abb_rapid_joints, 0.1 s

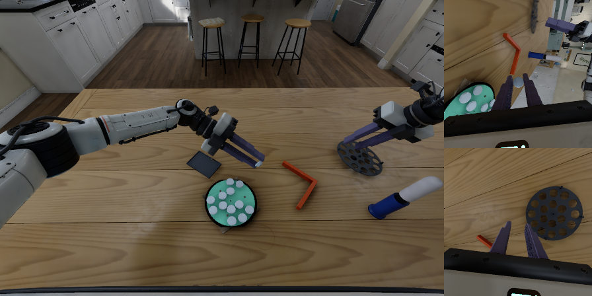R joints 94 72 -106 80 -75 60 26, 535 -454 113, 30 22 -93, -34 -88 -32, 34. L joints 73 18 -93 66 -36 58 14, 456 -108 122, -32 -83 -46, 7 -50 86, 26. Torso joints 345. Base. Head 0 50. Camera 147 0 549, 64 0 -77, 0 -100 0
T_ROB_R: MoveAbsJ [94.0,72.0,-105.8,80.0,-74.5,59.7,26.2], vmax, fine, tool0;
T_ROB_R: g_MoveTo 34.1;
T_ROB_L: MoveAbsJ [72.6,17.8,-92.8,66.1,-35.8,57.6,14.4], vmax, fine, tool0;
T_ROB_L: g_MoveTo 25.8;
Set_torso [344.9];
Set_base [0.0,0.0,0.0];
Set_head [0.0,50.0];

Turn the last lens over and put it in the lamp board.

T_ROB_R: MoveAbsJ [93.3,70.9,-108.2,75.8,-80.7,56.9,26.4], vmax, fine, tool0;
T_ROB_L: MoveAbsJ [72.7,16.4,-92.2,65.8,-42.0,60.4,-0.7], vmax, fine, tool0;
T_ROB_L: g_MoveTo 23.1;
Set_torso [348.7];
Set_base [0.1,0.0,0.0];
